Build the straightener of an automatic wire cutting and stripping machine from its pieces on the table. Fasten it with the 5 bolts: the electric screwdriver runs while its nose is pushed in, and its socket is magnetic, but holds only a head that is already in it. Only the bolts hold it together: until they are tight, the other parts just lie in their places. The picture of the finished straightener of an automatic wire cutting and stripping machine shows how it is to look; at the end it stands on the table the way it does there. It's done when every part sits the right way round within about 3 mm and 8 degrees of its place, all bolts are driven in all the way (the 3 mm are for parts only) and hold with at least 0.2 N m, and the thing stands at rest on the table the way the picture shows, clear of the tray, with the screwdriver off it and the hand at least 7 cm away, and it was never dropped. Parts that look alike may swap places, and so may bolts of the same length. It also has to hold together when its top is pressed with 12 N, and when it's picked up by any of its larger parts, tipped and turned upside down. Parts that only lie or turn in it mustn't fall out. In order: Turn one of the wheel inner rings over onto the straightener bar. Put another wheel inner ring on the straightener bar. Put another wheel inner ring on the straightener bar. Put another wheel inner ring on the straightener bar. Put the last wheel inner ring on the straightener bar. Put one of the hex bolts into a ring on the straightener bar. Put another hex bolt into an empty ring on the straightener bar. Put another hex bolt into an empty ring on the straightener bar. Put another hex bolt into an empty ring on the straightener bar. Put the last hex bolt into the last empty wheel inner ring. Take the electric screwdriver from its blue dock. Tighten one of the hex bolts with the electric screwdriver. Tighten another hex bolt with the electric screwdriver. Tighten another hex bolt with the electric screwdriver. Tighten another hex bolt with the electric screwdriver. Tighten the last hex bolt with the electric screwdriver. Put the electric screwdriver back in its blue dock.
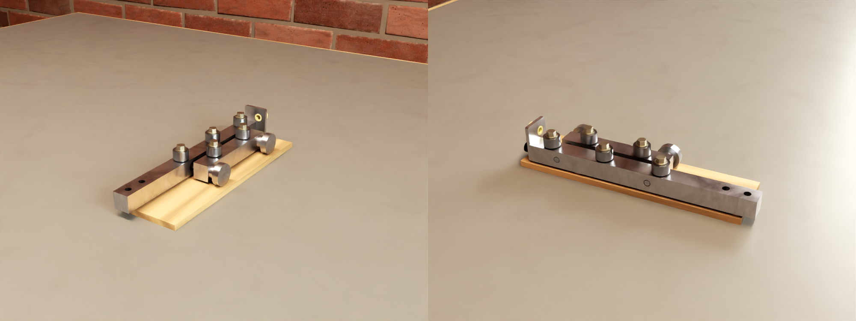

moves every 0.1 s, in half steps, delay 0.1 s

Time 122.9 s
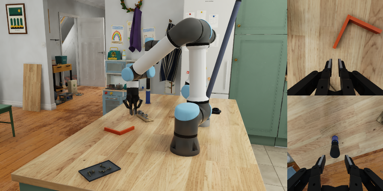C512 R510564764499600500440500420050 L483606604504598480402508517016

L470500396479462495500
L470500396480462497500
L471502393477462496500
L471500393477462496500
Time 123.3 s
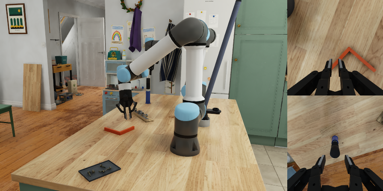C512 R510564764499600500440500420050 L476605578515594468402510485016

L472500395479462495500
L471500393479464495500
L471500393480464493500
L470498396480464493500
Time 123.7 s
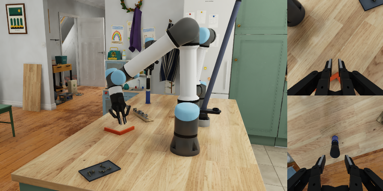C512 R510564764499600500440500420050 L471605559526589462409510460016

L470498396480466493500
L469498394479468491500
L468500392481470490500
L469502394484472491500
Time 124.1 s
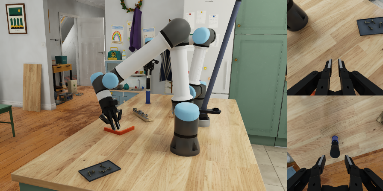C512 R510564764499600500440500420050 L464605536541582459423508437016

L470506398484472491500
L470512398484474491500
L470520398486478493500
L470528402489480494500
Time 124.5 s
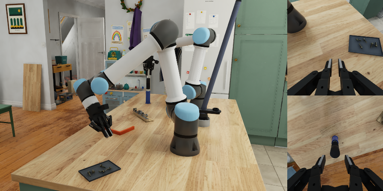C512 R510564764499600500440500420050 L458606514555574461438504422016

L473532410489482494500
L476536423491486493500
L481536436493490494500
L486534449495492498500
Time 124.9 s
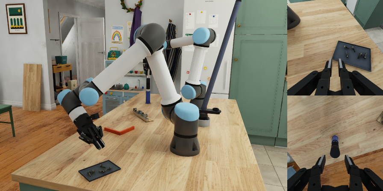C512 R510564764499600500440500420050 L452612495563569464449502414016

L488530459496494500500
L490522469
L494514479
L497506488
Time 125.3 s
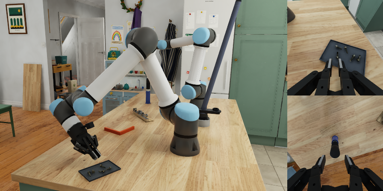C512 R510564764499600500440500420050 L450619485566567466454500411016

hold
hold
hold
hold
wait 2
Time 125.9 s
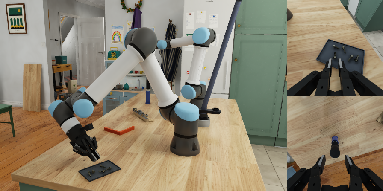C512 R510564764499600500440500420050 L449619484566567465453500411016

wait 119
L507504497
L514506492499502498500
L516508492499504498500
L517508493
